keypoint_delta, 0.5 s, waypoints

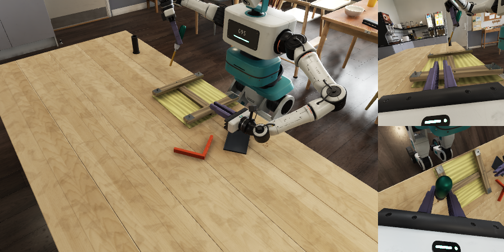R -53 621 1400, 32 92 -25, 5 -28 -96, 32. L 111 753 1013, -66 3 75, 75 1 66, 13. Base. Camera 839, 0 65 76, 100 1 0

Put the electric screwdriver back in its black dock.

R438471546433507492455529564 L499500500501499500501499500 B500500500
